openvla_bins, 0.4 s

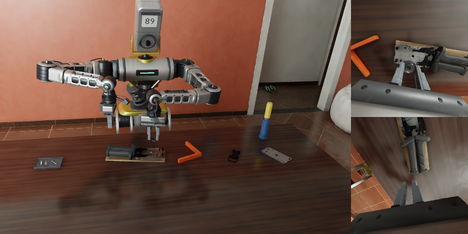R -314 37 1431, -6 90 43, 3 44 -90, 13. L -106 97 1421, -5 89 45, -100 -6 2, 27. Base. Camera 823, 5 -90 -44

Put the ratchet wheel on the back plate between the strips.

128 128 128 128 128 128 31 119 151 135 127 117 122 2 128 128 128
